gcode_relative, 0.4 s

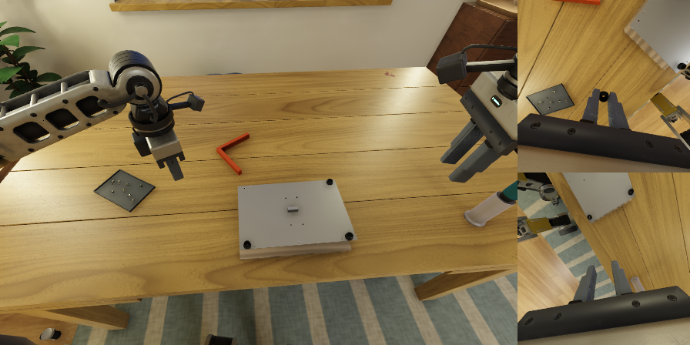R 369 -269 288, 0 0 -100, 100 -8 0, 27. L 414 218 169, 0 0 -100, -82 -58 0, 16. Base. Head 5 50. Camera 116 8 539, 64 6 -77, 10 -100 0

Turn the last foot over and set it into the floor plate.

T2 G91 G1 X17.5 Y-55.9 Z-22.1 A0.0 B0.0 C0.0 S0.0
